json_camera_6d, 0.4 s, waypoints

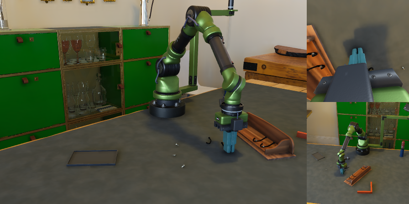R 251 152 972, 1 96 29, -96 9 -27, 4. Camera 443, 0 -96 -29
{"arm": {"position": [0.251, 0.152, 0.972], "rotation": [0.280, 0.273, -0.920, -0.960, 0.088, -0.267], "gripper": 0.004}}

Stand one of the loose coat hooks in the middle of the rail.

{"arm": {"position": [0.272, 0.098, 0.980], "rotation": [-0.090, 0.286, -0.954, -0.996, -0.024, 0.087], "gripper": 0.000}}
